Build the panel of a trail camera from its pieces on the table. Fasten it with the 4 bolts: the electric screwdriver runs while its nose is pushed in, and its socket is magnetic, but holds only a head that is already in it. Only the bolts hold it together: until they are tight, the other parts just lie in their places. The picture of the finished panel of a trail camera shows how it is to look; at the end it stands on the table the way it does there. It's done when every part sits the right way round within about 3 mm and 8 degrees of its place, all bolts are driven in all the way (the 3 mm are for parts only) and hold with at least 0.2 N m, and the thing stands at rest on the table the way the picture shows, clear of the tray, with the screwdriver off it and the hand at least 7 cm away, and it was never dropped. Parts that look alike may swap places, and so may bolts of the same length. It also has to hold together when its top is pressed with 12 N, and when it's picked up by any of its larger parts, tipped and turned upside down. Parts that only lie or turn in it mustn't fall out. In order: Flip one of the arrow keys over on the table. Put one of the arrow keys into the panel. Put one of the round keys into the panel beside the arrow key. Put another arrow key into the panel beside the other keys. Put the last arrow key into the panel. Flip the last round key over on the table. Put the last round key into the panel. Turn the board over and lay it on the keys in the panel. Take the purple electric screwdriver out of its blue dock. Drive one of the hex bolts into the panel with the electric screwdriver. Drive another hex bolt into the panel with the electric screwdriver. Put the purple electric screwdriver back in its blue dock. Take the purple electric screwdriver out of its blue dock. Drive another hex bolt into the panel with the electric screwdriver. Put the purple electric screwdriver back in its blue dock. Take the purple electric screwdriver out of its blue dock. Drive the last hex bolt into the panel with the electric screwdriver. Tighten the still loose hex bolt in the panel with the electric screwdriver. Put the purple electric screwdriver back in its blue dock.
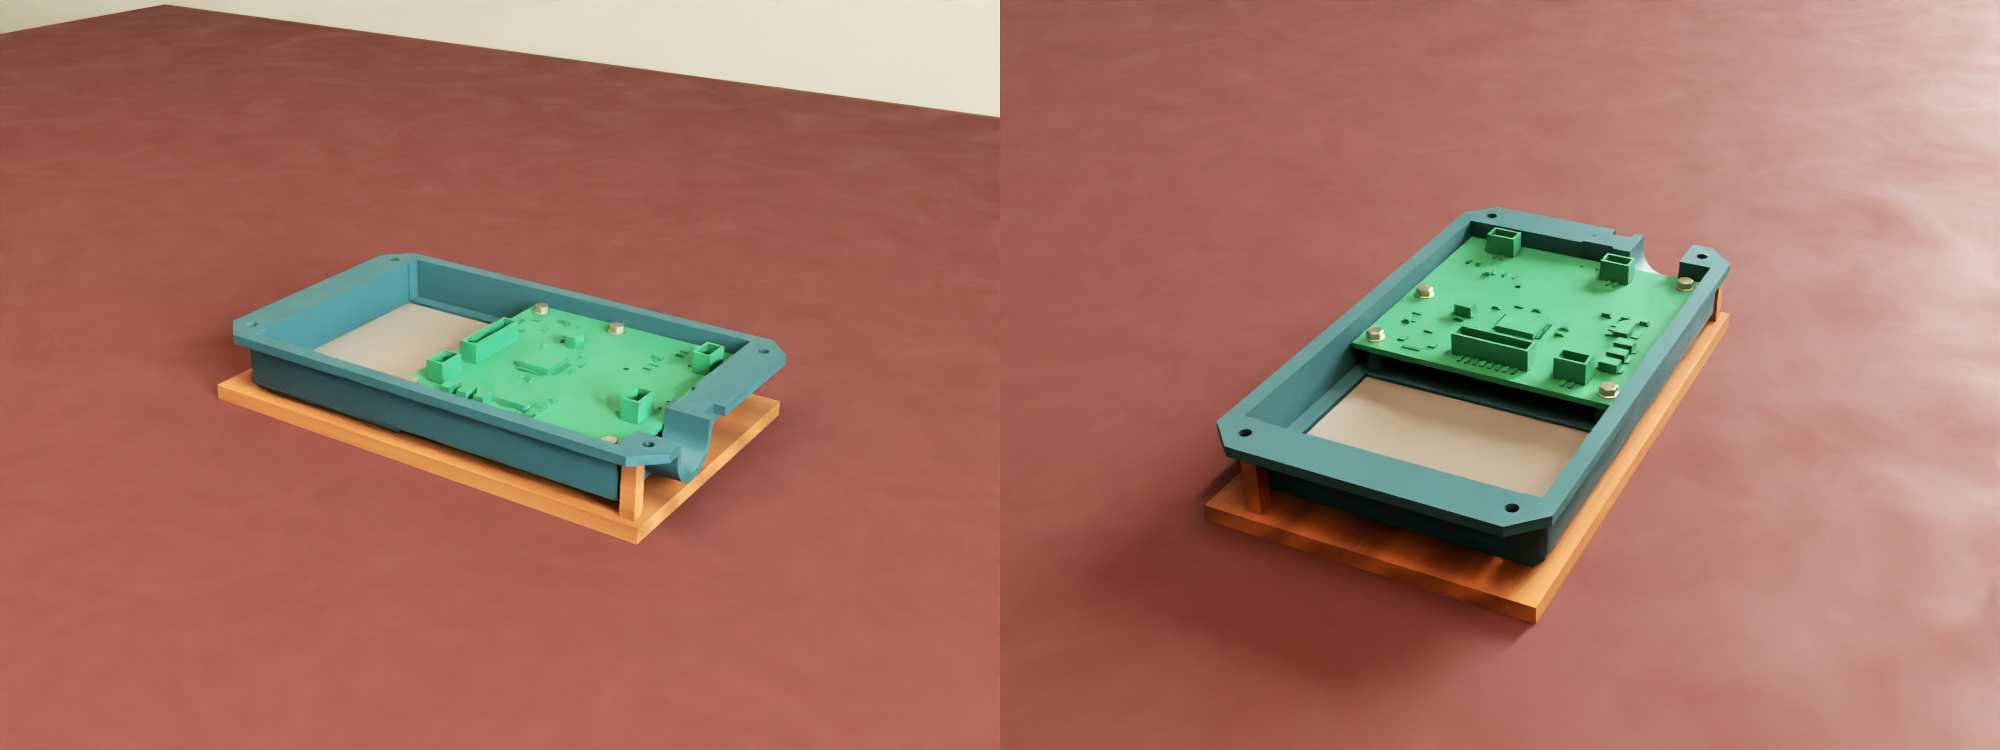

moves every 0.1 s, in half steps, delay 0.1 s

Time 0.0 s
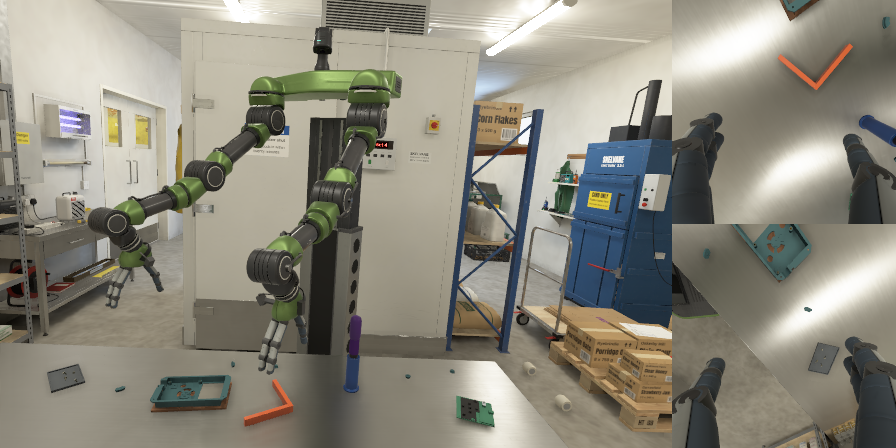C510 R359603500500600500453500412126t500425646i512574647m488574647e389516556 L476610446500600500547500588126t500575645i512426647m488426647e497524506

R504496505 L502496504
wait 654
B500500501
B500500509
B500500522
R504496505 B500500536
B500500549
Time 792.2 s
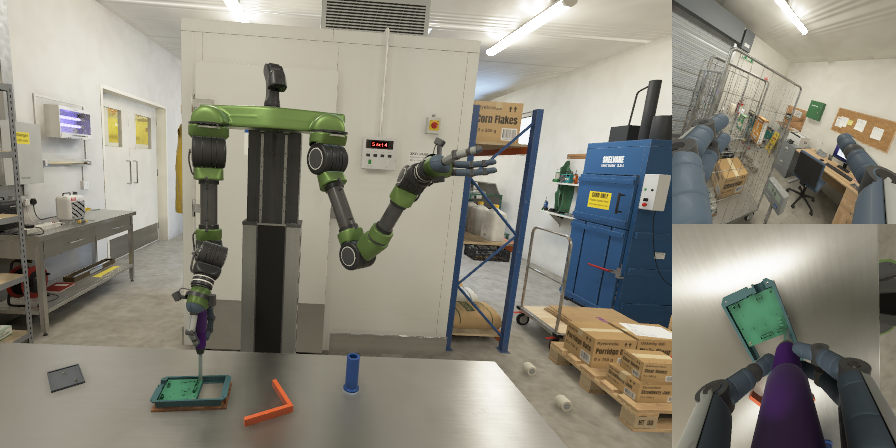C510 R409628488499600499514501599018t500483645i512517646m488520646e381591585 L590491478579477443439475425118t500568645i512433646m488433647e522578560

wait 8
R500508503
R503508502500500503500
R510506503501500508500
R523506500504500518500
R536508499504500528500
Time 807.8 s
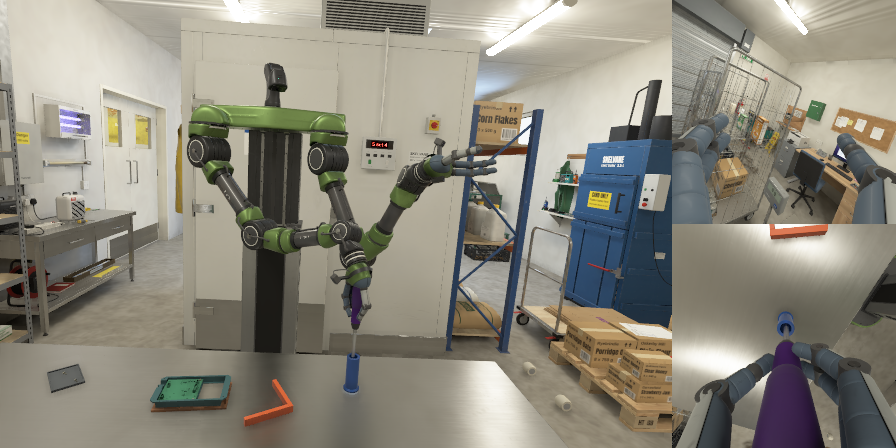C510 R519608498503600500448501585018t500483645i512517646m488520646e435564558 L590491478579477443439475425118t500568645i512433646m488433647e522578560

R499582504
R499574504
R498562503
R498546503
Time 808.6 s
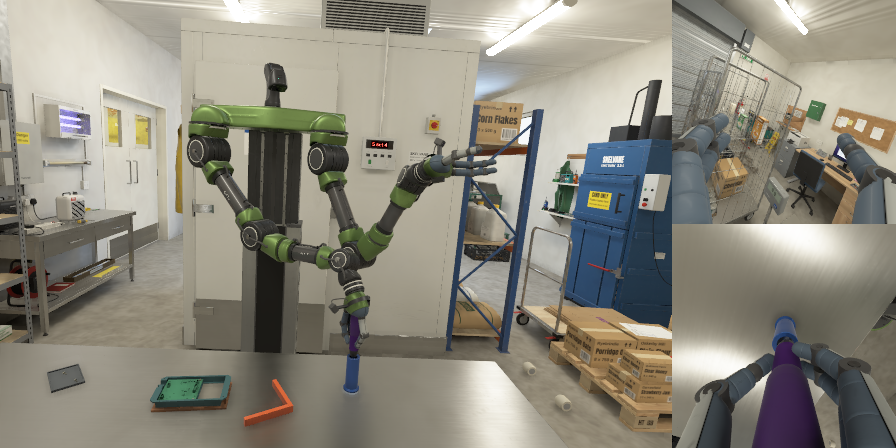C510 R520629498503600500448501585018t500483645i512517646m488520646e435565558 L590491478579477443439475425118t500568645i512433646m488433647e522578560

R499510502
hold
R498500503
hold
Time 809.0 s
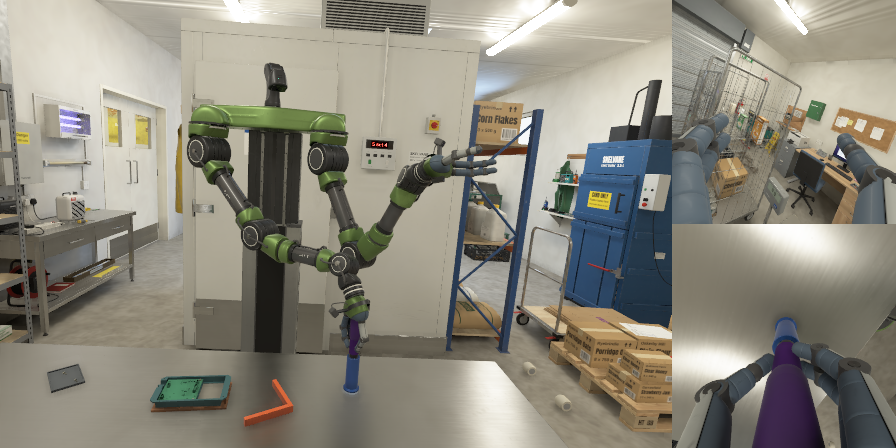C510 R520631498503600500447501585018t500483645i512517646m488520646e435564558 L589491478579477443439475425118t500568645i512433646m488433647e522578560

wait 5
R498500503t500517493i500486495m500485495
Rt500503499i500497499m500497499
Rt500499500i500501500m500501500
Rt500498500i500503500m500502500
R500500503499500502500t500500499i500501500m500501500
R500498503499500504500t500499500i500501500m500502500
R502498504t500491500i500508500m500508500
Rt500489500i500510500m500509500
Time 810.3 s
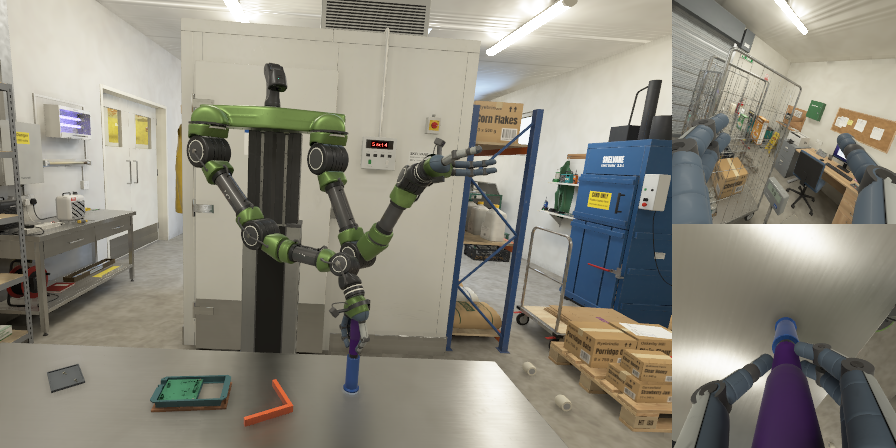C510 R520631498502600500447501585024t500480645i512520646m488522646e436564557 L589491478579477443439475425118t500568645i512433646m488433647e522578560

R499498504500500503500t500492500m500505500
Rt500497501i500503501m500500501
Rt500500501
hold
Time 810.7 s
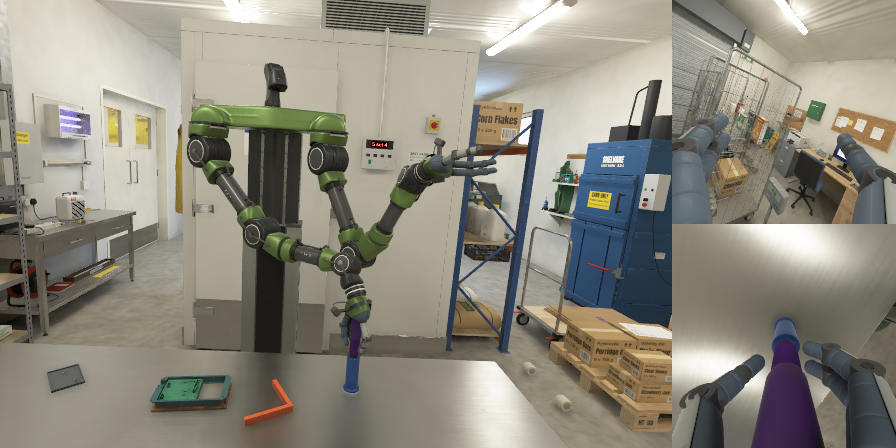C510 R520631498500600500447500585042t500470645i512529646m488529646e437562557 L590491478579477443439475425118t500568645i512433646m488433647e522578560

Rt500501500i500499500m500499500
Rt500506500i500495500m500494500
Ri500495500
Rt500506500i500495500m500495500
Rt500506500i500495500m500494500
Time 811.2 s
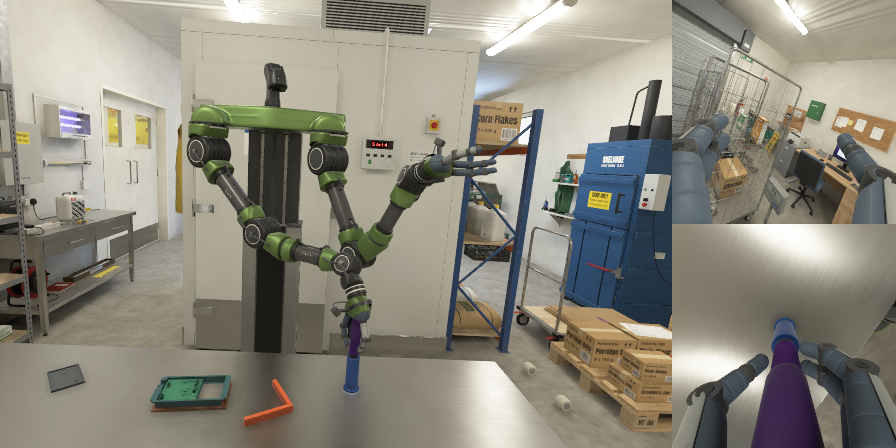C510 R520631498500600500447500585032t500475646i512524647m488523647e437562557 L590491478579477443439475425118t500568645i512433646m488433647e522578560

Rt500506500i500495500m500495500
Rt500506500i500495500m500494500
Rt500501500i500495500m500499500
Rt500503499i500499499m500498499
Rt500515494i500490496m500488496
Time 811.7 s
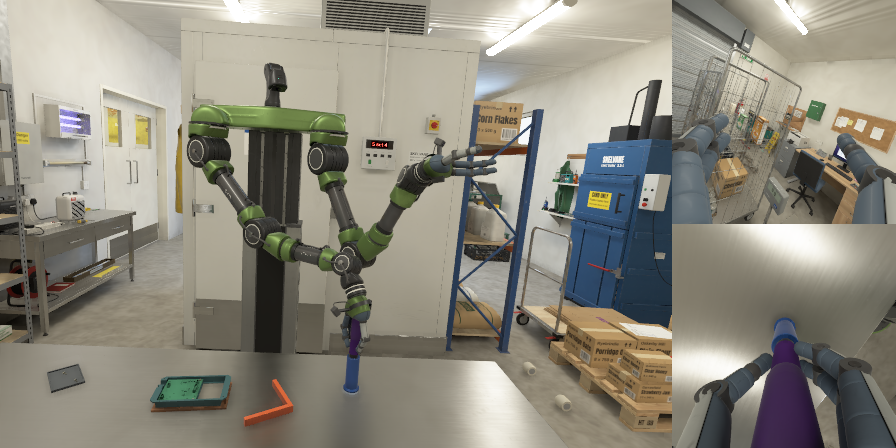C510 R520631498500600500447500585021t500481646i512519646m488519647e437562557 L590491478579477443439475425118t500568645i512433646m488433647e522578560

Rt500526487i500481492m500479491
Rt500532483i500476490m500474489
hold
Rt500530484
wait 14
Rm500475489
hold
hold
hold
hold
hold
hold
hold
hold
hold
hold
hold
hold
Rt500526487i500481492m500478491
Rt500511496i500492497m500491497
Rt500499500i500501500m500501500
Rt500498500i500502500m500502500
Rt500497500i500503500m500503500
hold
Ri500502500m500502500
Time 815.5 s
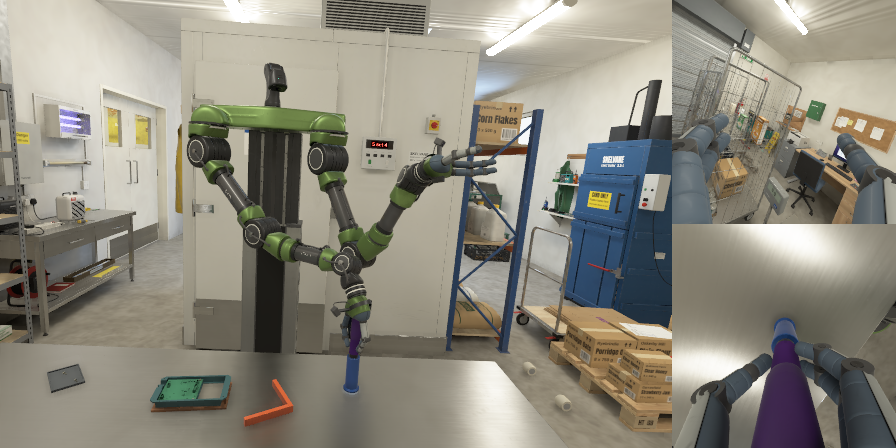C510 R520631498500600500447500585026t500478645i512521646m488522647e437562557 L590491478579477443439475425118t500568645i512433646m488433647e522578560

hold
Rt500498500i500502500m500502500
Rt500495500i500504500m500503500
Rm500503500
hold
R499498502
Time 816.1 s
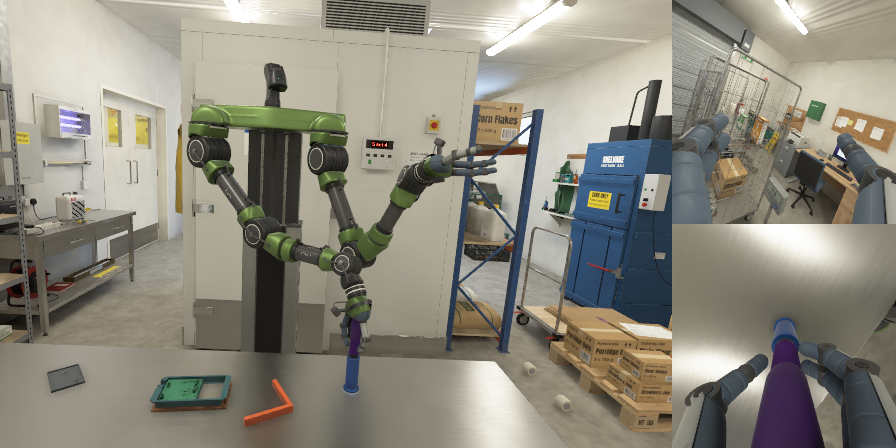C510 R520631498500600500447500585035t500473645i512525646m488526647e437562557 L590491478579477443439475425118t500568645i512433646m488433647e522578560

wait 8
Rt500505500i500496500m500494500
hold
Rt500505500i500496500
Rt500505500i500496500m500494500
